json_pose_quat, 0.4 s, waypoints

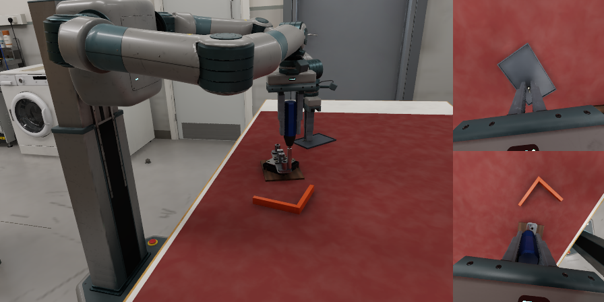R 575 -14 162, 0 0 -100, -96 -29 0, 34. L 611 321 20, 0 0 -100, 35 -94 0, 14. Base. Camera 672 -957 488, -28 88 -38, 96 27 -6
{"right": {"position": [0.575, -0.014, 0.162], "rotation": [0.001, -0.803, 0.596, 0.002], "gripper": 0.034}, "left": {"position": [0.611, 0.321, 0.020], "rotation": [0.000, 0.984, 0.178, 0.000], "gripper": 0.014}, "base": [0.000, 0.000, 0.000]}

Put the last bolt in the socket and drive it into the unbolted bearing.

{"right": {"position": [0.575, -0.014, 0.158], "rotation": [0.001, -0.803, 0.596, 0.000], "gripper": 0.024}, "left": {"position": [0.608, 0.320, 0.036], "rotation": [0.004, 0.984, 0.178, -0.018]}}
